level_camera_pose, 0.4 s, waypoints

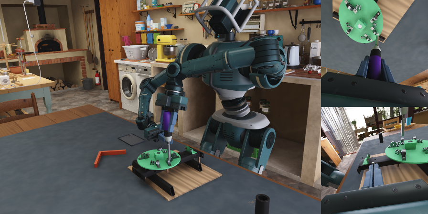R 17 490 1138, 62 19 -76, -77 1 -63, 2. L 6 344 919, -23 94 -27, 76 -1 -65, 29. Base. Camera 584, -1 28 96, 100 5 0
R504623535562519424423501437002 L501586480477594473576499435029 B500500500

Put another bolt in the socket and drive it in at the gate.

R504623535562519424423501437000 L502582483476594474573499432000
